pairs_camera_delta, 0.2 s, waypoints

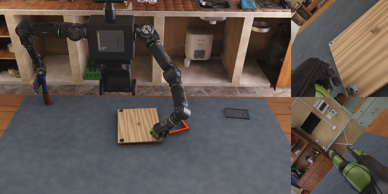R -606 -106 1890, 86 30 -40, -51 49 -71, 49, tips 69 88 86, 34 146 93, 6 157 98, -23 148 93, -49 124 82. L 75 230 1686, -8 82 56, 100 3 9, 6, tips 18 -32 106, 18 -62 108, 6 -44 74, -10 -40 66, -21 -39 60. Base. Camera 1201, 1 -82 -57

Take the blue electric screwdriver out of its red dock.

R: position x=+0 y=+0 z=+0 rotation rx=-0.1 ry=+0.1 rz=+0.0 grip=-22 thumb thumb_x=-2 thumb_y=+3 thumb_z=-3 index index_x=-6 index_y=-30 index_z=+19 middle middle_x=+0 middle_y=-21 middle_z=+17 ring ring_x=+2 ring_y=-10 ring_z=+10 little little_x=+1 little_y=-3 little_z=+4 | L: grip=-1 thumb thumb_x=+0 thumb_y=+0 thumb_z=+0 index index_x=+0 index_y=+0 index_z=+0 middle middle_x=+0 middle_y=+0 middle_z=+0 ring ring_x=+0 ring_y=+0 ring_z=+0 little little_x=+0 little_y=+0 little_z=-1 | base forward=+0 left=+0 turn_left=+0.0
